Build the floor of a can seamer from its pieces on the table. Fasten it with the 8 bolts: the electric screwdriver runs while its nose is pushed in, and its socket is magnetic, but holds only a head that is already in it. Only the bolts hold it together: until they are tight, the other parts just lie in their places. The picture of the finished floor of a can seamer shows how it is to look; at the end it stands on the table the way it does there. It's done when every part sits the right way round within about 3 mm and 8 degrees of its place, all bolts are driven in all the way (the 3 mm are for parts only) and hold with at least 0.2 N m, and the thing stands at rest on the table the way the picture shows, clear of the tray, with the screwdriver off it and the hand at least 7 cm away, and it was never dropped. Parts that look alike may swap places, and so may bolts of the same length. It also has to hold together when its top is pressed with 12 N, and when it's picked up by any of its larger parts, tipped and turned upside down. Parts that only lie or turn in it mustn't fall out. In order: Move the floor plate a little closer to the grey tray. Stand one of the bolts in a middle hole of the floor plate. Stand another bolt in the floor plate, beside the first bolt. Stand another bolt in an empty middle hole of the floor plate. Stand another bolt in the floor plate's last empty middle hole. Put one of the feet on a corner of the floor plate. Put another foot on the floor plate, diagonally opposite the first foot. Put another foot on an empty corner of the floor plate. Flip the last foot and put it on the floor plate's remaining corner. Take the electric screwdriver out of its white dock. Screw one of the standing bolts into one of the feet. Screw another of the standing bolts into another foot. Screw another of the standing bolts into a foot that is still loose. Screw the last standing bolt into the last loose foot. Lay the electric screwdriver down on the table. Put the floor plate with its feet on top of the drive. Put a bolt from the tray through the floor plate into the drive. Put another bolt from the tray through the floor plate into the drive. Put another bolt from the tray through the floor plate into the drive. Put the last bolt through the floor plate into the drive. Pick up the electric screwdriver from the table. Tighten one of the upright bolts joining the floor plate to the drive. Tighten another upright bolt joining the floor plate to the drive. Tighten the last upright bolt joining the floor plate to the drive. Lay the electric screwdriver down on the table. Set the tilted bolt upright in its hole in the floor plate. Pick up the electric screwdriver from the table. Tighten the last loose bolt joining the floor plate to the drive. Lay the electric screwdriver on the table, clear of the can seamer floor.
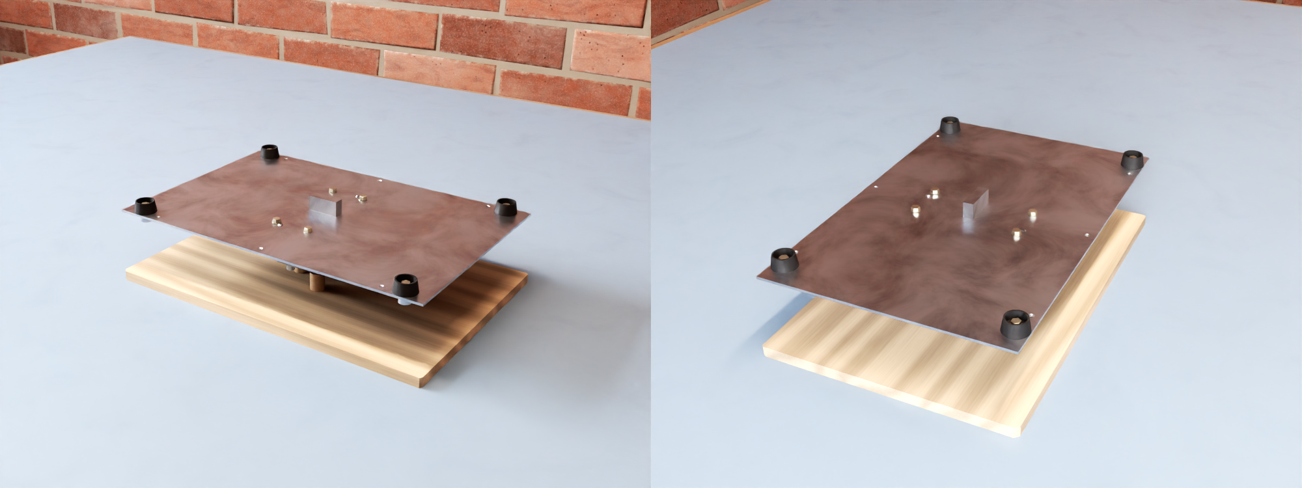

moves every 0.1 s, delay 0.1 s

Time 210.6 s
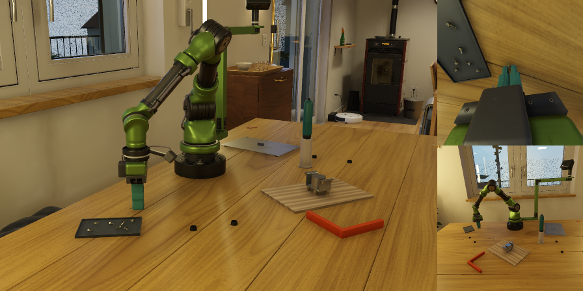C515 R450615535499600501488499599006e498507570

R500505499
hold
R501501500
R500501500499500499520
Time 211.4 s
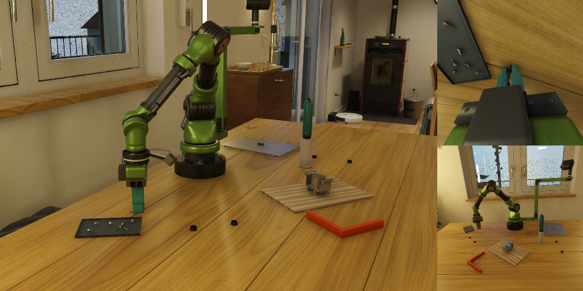C515 R450617535500600500488500599017e498508569

hold
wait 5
Re494496503
hold
hold
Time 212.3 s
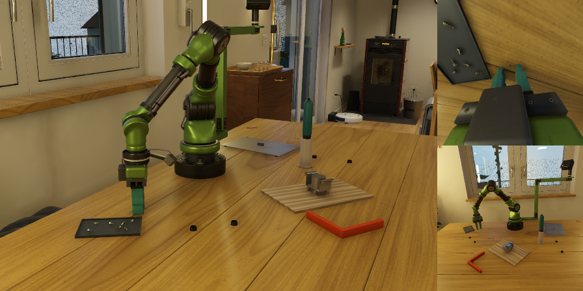C515 R450617535500600500488500599026e497508569

hold
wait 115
R500497500500500500505
R500491500500499500500
R500487500500497501500
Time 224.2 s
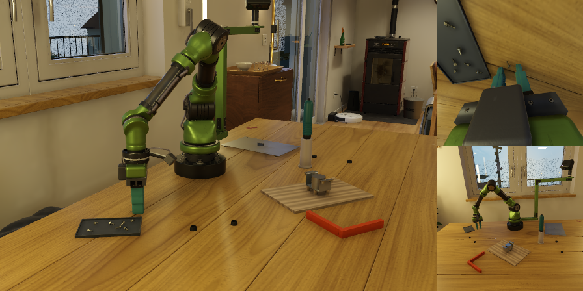C515 R450616535500600500487500599026e496507570

R501486500500493502500
R500486500500490502497
R499486500499489503500
R499488499499489503500
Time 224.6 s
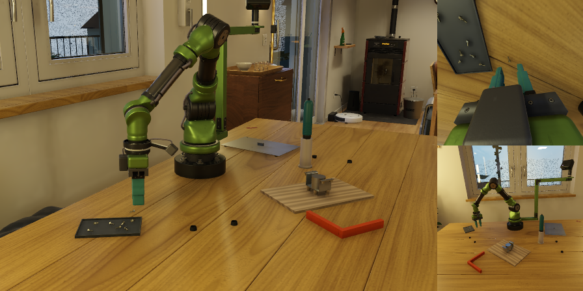C515 R450610535497600500476500597031e497504574

R498493499499491502507
R497498498499493502500
R497504499500496501500
R499507499500498500500
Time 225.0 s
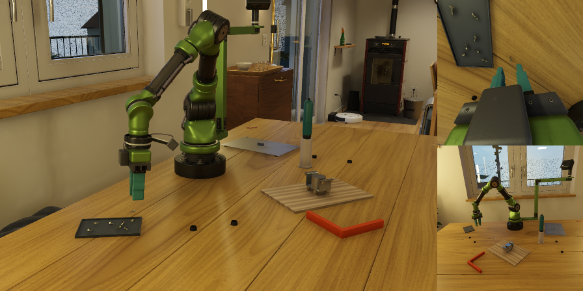C515 R449607534493600497464500593028e497501578

hold
hold
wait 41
R500500500500500500482
R500504501
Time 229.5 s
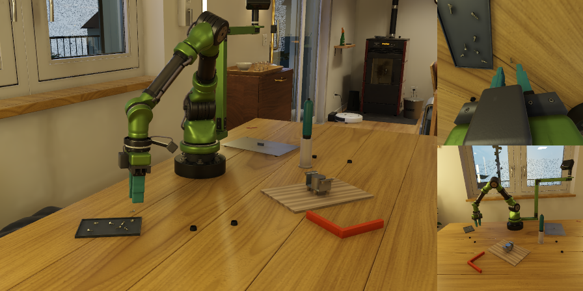C515 R449609534494600497463500593028e497502576

R500508502500501500500
R501510502
R502511502500501500500
R502510502
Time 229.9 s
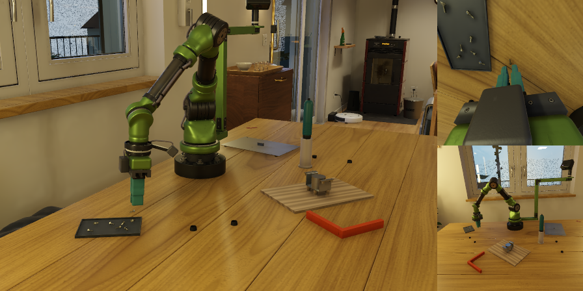C515 R449612535494600497464500593010e496503575

R501508502500501501500
R501506501
R501505501
R500504500
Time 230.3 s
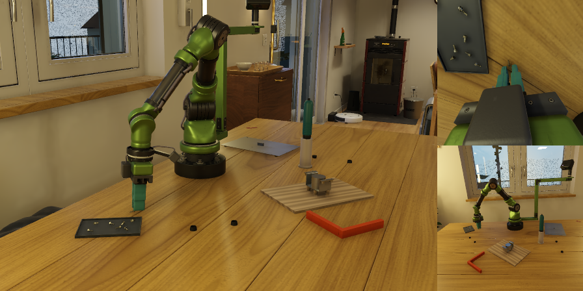C515 R450616536493600497465500594010e497504573

R500503500
R500502500
R500501500500500500490
hold
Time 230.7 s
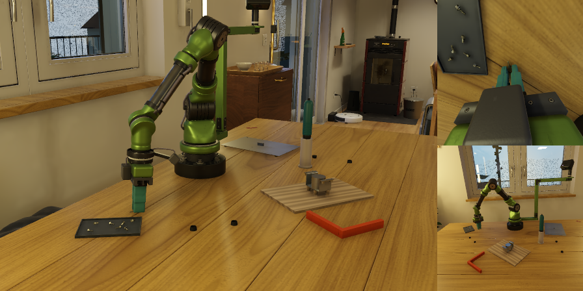C515 R450617536493600497465500594010e496505573

hold
hold
hold
hold
hold
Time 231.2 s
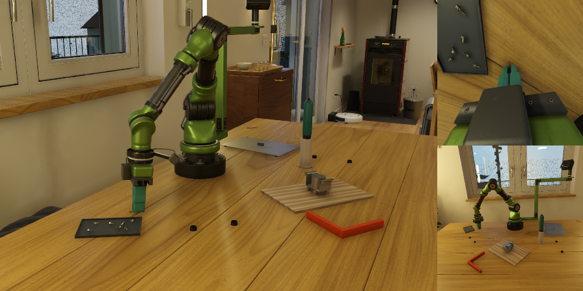C515 R450617536493600497465500594006e496505572

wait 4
Re494498502
hold
hold
hold
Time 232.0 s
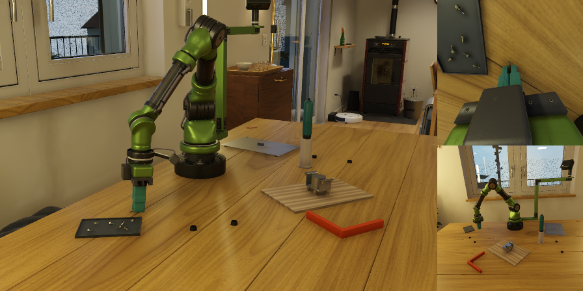C515 R450617536493600497465500594006e495504573

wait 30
R501495500
R502488500
R507480501500500499500
R516475501501499499500
R526473502501498499500
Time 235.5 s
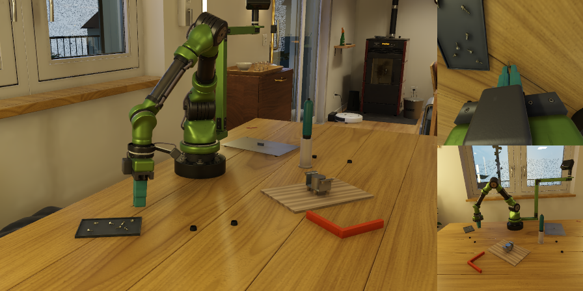C515 R452612536493600497465500594006e496501577

R535472504501496497500
R540471507502493495500
R542471509503491494500
R543474512504490494500
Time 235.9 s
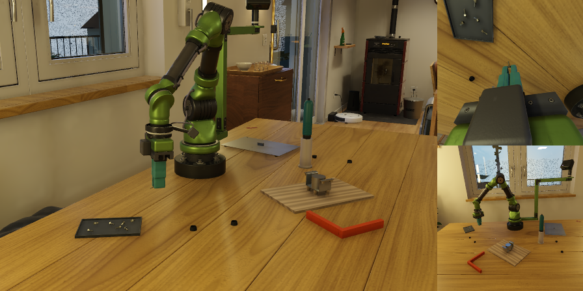C515 R466599538497600498459500591006e500494590

R545478515505489493500
R546481519506489492500
R545484522506489491500
R545487524506489491500
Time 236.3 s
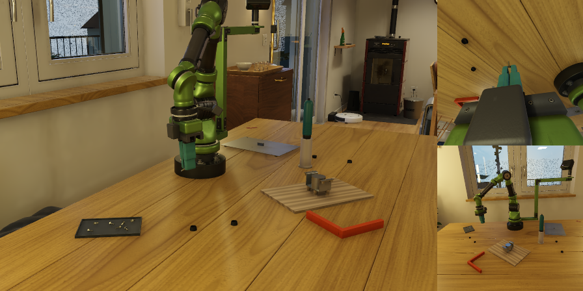C515 R485589544507600505445499583006e497489604

R544490526507489492500
R543493529507489492500
R542495532507489492500
R540497535507489493500
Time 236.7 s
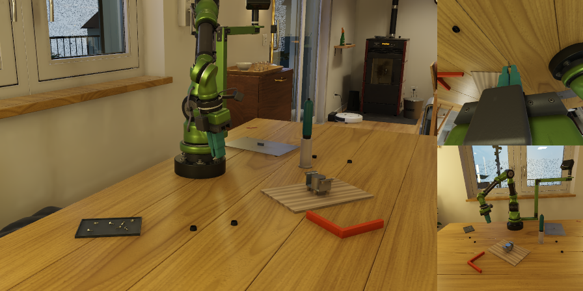C515 R505584556517597517431500573006e492487612

R538499537507489493500
R537499540508490493500
R534499541509490494500
R531499542509489494500
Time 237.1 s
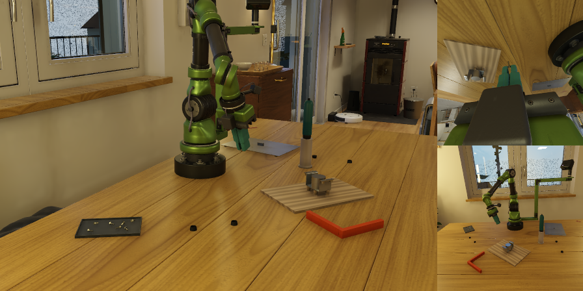C515 R522583572523592531420500560006e488486616

R529498543508489494500
R526498544508489495500
R524498545509489496500
R522499547509490496500
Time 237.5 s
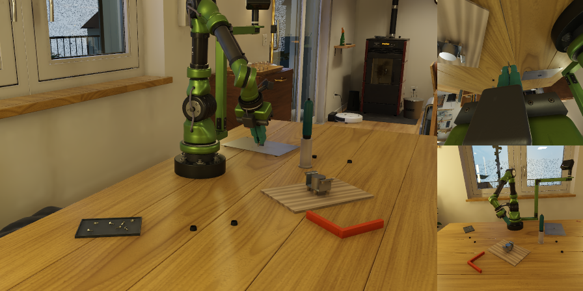C515 R534583592523586546411500546006e488486617

R520500548509490496500
R518500548510489496500
R516499549510489496500
R512499550510490497500
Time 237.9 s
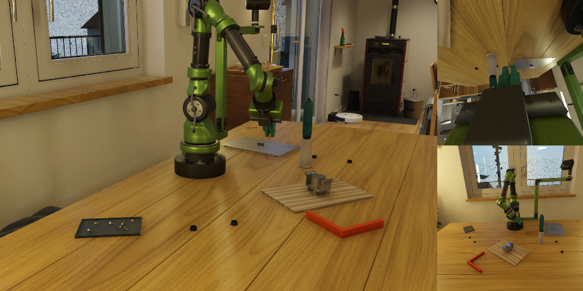C515 R543582613519577561405499530006e491486618

R509499550510490498500
R506499551510490498500
R504499552510489498500
R501500552510489498500
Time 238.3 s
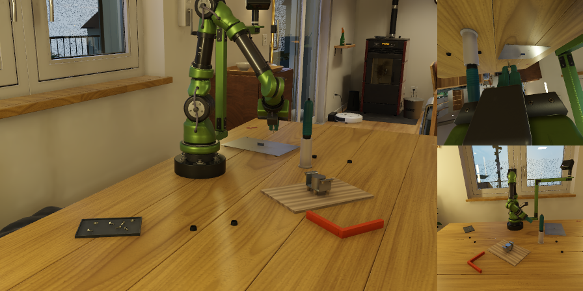C515 R547582636510566574401499515006e495486619

R498502551510490499500
R496506550510490500500
R493510549510490500500
R490515547510490500500
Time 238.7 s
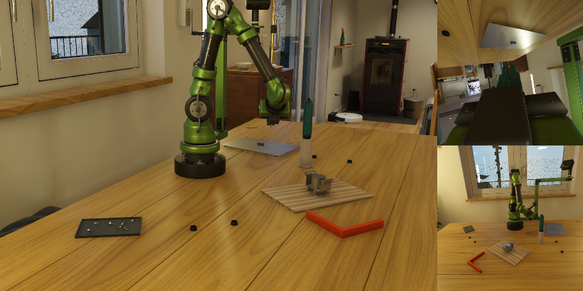C515 R547583658498555584400499498006e504488620

R488518545509490501500e540515514
R487521542508490501500
R486524540506491501500
R485525535505493500500
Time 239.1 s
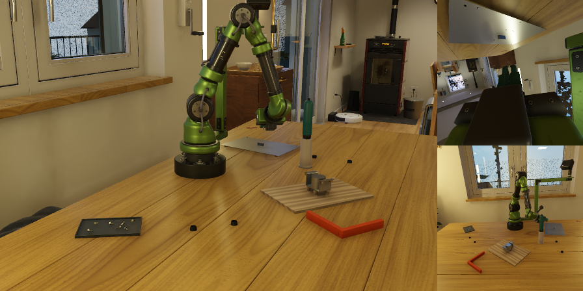C515 R541590679483542589402499482006e521494626

R485525530503495500500
R488523523501497500500
R490521517501498500500
R493518512
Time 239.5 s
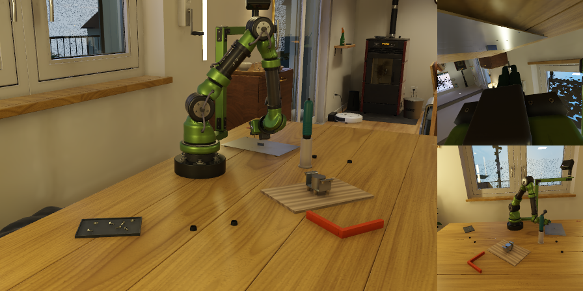C515 R535601692475538589404500473006e534503633

R495516507
R497511503
hold
hold
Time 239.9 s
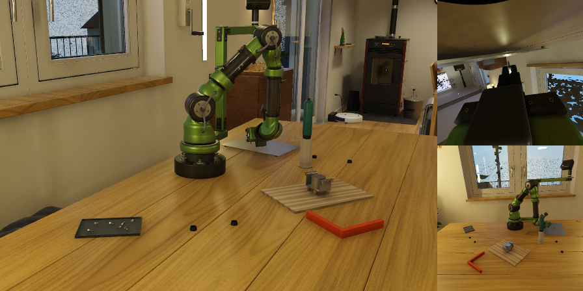C515 R532608696474537589404500472006e540509637

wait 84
R501501500
R501503500
R501504500
R501504500
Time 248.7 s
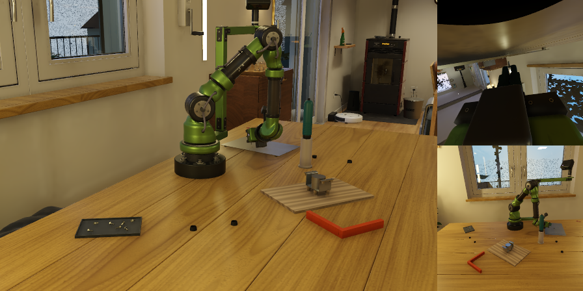C515 R532608696474537589404500472006e541510637

R500504500
R500503500
R500502500
R500502500
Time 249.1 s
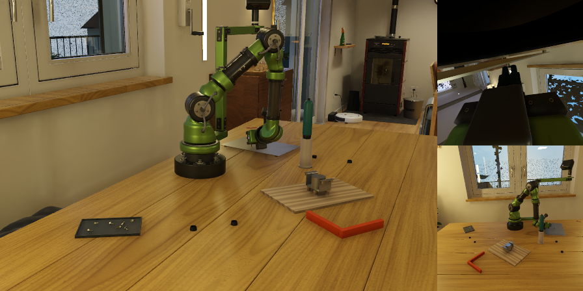C515 R532610696474537589404500472006e542512637

R500503500
R500503500
R500503500
R500503500
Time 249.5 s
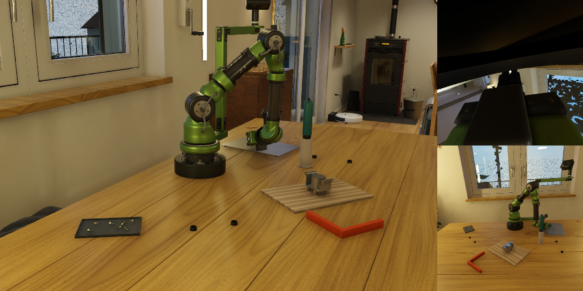C515 R532611696474537589404500472006e543513637

hold
R500501501
R500501501
hold
hold
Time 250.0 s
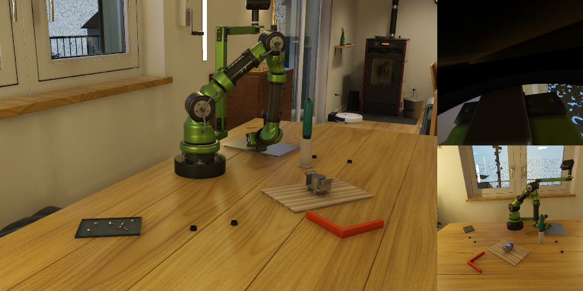C515 R532612696474537589404500472006e544513637

hold
hold
Re505502486
hold
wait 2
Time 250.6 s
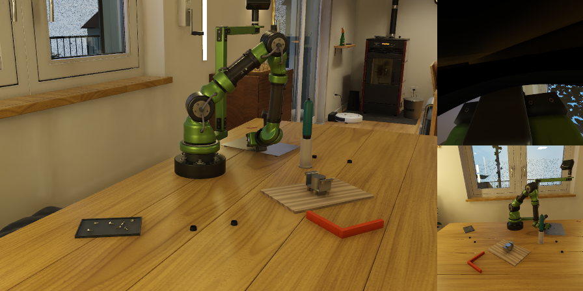C515 R532612696474537589404500472006e545514634

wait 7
R500500501500500500514
R500500501500500500511
hold
hold
hold
hold
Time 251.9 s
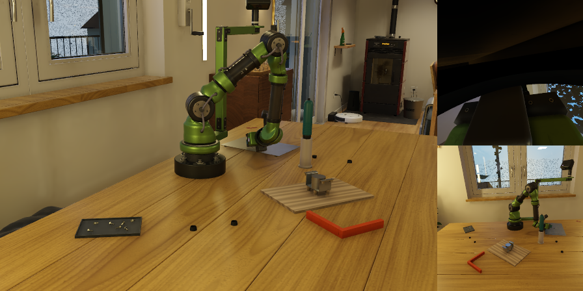C515 R532612696474537589404500472017e545514634

hold
hold
hold
hold
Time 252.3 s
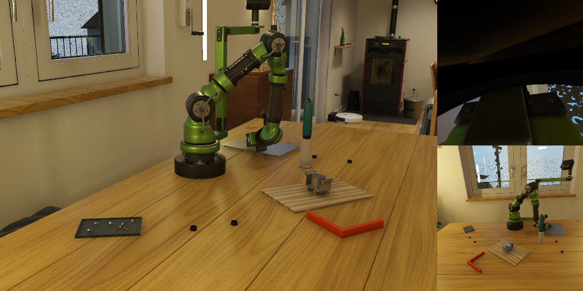C515 R532612696474537589404500472017e545514634

hold
hold
hold
hold
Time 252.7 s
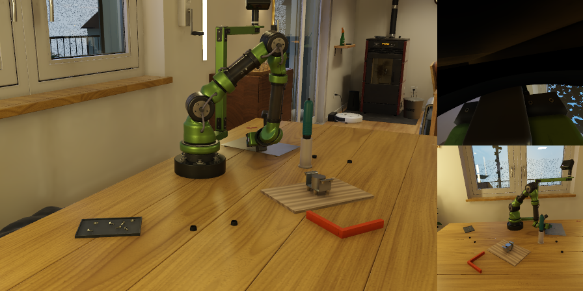C515 R532612696474537589404500472017e545514634

hold
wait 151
R500500500500500500511
R500494499
R500485497
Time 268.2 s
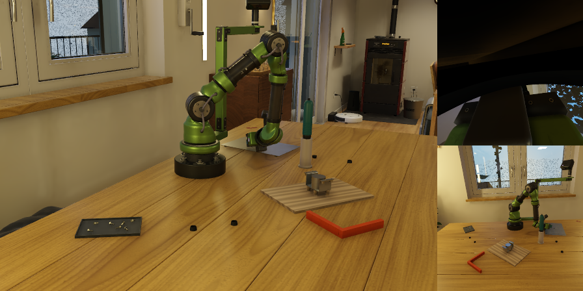C515 R532612696474537589404500472017e545514634

R500479490500500499500
R500475481499499498500
R502474470496497497500
R503475462493494495500
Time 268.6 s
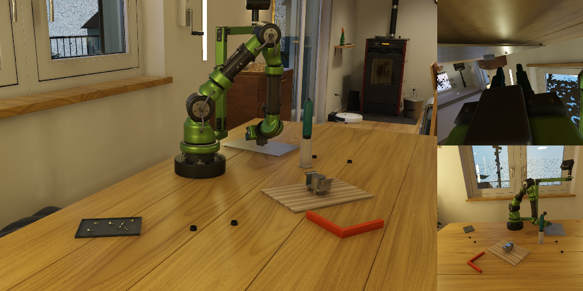C515 R533604691475538589404501472028e537505630

R503479456491490493500
R502483453490488492500
R502488452489487492500
R503492451489486493500
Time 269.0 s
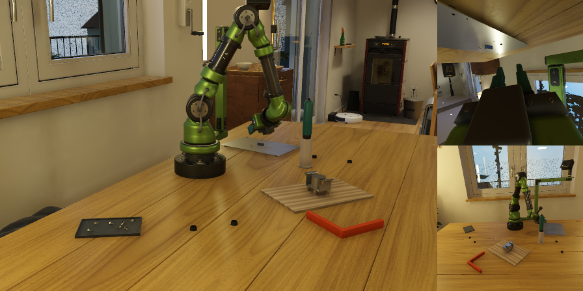C515 R534594673469552579409507460028e519493623

R503495451490485493500
R502496451490485493500
R500497453491484494500
R498498454491484495500
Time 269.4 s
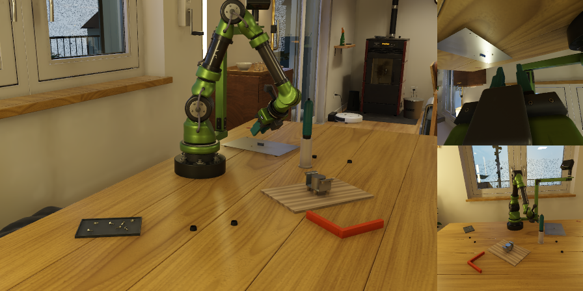C515 R535591651461567563420508440028e511490620

R496500455492483496500
R495501455493482496500
R495501456493482496500
R494501458493482497500
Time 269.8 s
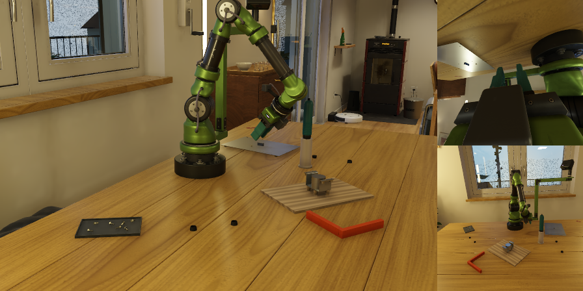C515 R533590631453577543438506422028e509489618

R493501459494482498500
R493500459495481498500
R492499460496481498500
R491500461496481498500
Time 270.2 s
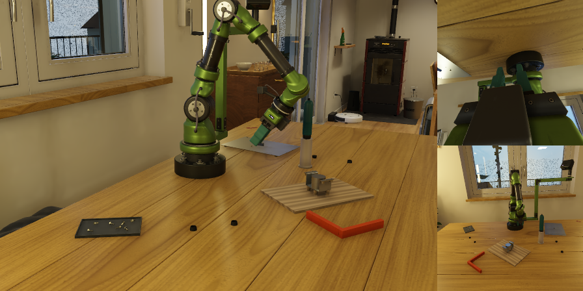C515 R530590613447582523461500408028e508489617

R490500463497481498500
R489499464497481498500
R488499463498482499500
R487498462498482501500
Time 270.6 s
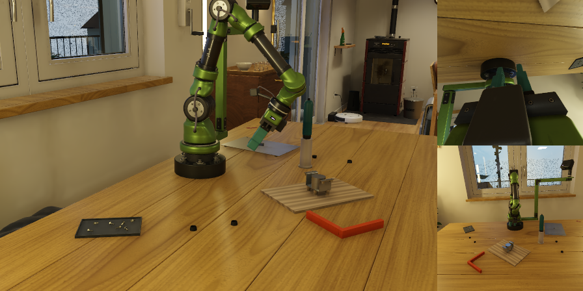C515 R526590596447585503489497401028e504488617

R485496463498481502500
R484495465499481502500
R484494466499482503500
R483493465499482504500
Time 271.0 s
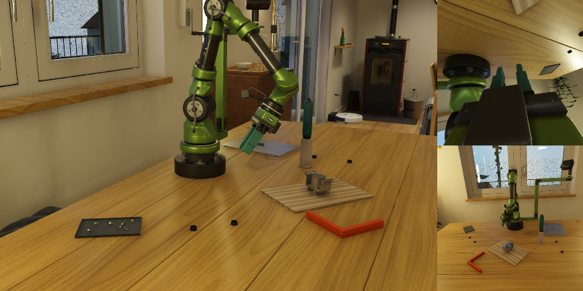C515 R519589580447584487517495402028e501487616

R480494465499482504500
R478494465499481504500
R475495465500481504500
R473495464500482503500
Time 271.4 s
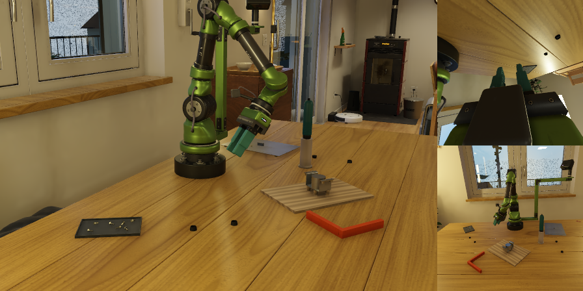C515 R511586564448580471544496410028e496487616

R469496464500482503500
R466497464500483503500
R463500465501484502500
R460502467501485502500
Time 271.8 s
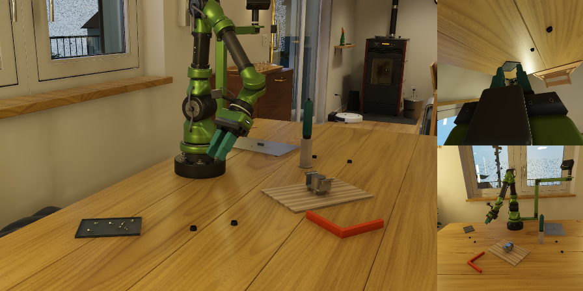C515 R497584548454578459567500425028e490486617

R459504470501487501500
R459506473501488500500
R459510475501489499500
R459513477500490499500
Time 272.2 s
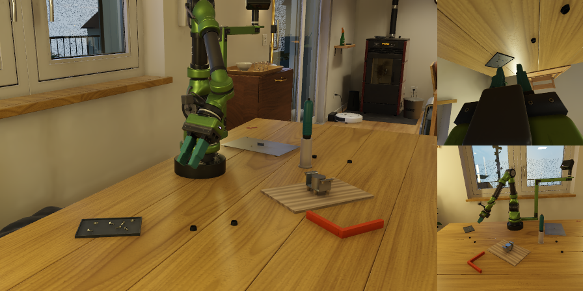C515 R479586534462579452581502441028e488486616

R465514481500492499500
R473513486500494499500
R477512488500496498500e518507474
R478514489501496498500e534514467
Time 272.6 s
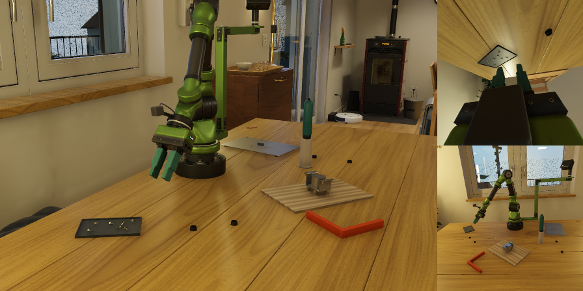C515 R464592526470580448588502452028e492488606

R476516486500496499500
R474517483499497500500e528526454
R478518485
R484517490500500499500
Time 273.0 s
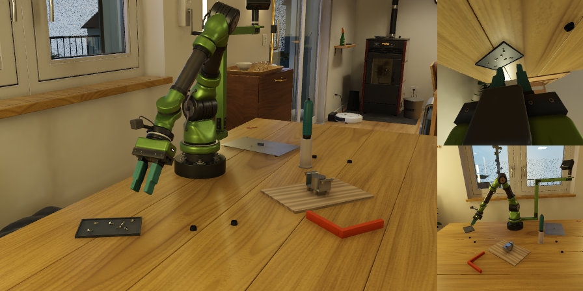C515 R454599520474581447590500457028e506496588

R491515494
R495512496
R498507498
hold
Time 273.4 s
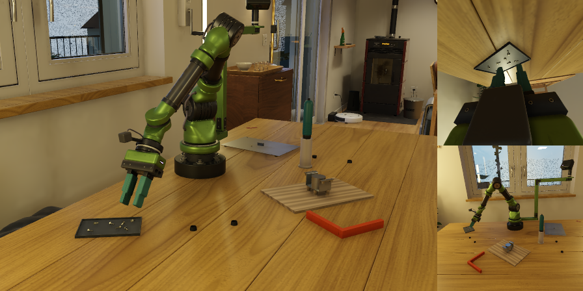C515 R449606517475581447590500457028e507503578

hold
hold
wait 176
R500502500500500500482
R500506499
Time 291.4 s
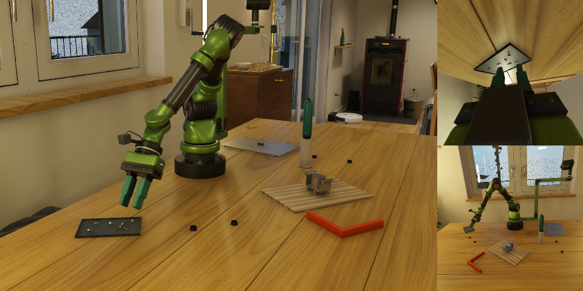C515 R448607517475581447590500457028e507504577

R500509498
R500510497
R500510497500500501500
R499508497
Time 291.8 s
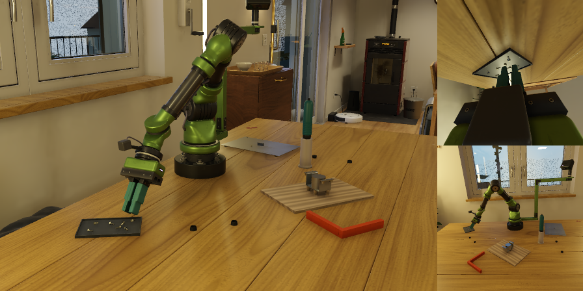C515 R448611516475581447590500457010e509507574

R500507498
R500506499
R500504500
R500503500
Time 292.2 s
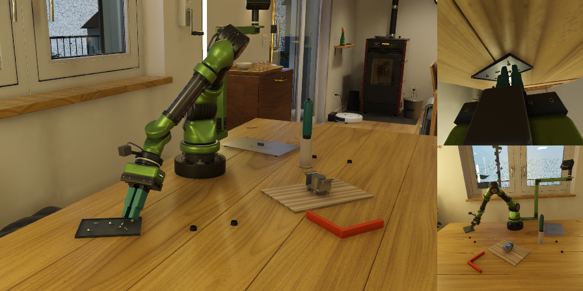C515 R448614515474581447590500457010e510511571

hold
R500501500
R500501500500501500490
hold
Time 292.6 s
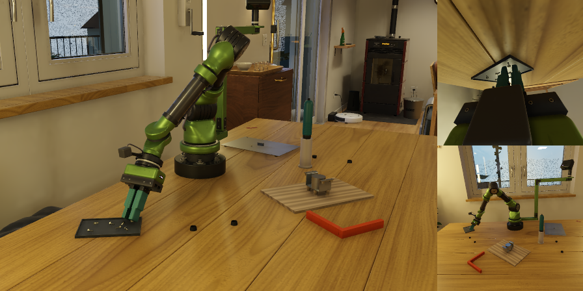C515 R448614515474581447590500457010e511511570

R500500500
hold
hold
hold
